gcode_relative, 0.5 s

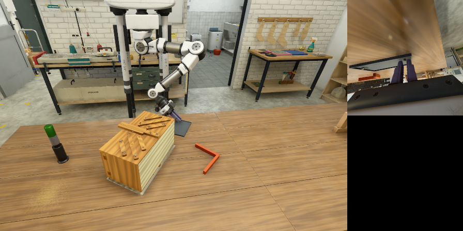R 590 179 782, 34 66 -67, -89 46 0, 10. Base. Camera 1471 -6 1380, -83 14 -54, 16 99 2

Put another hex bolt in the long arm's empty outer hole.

G91 G1 X-0.9 Y0.6 Z-5.0
